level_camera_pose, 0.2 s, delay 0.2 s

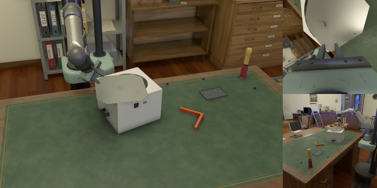R -187 803 1286, 33 80 50, -42 60 -68, 30. Base. Camera 1065, 1 57 82, 100 -2 0
R453701571533580550458560432030 B500500500

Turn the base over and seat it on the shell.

R465701574507595531483532407030
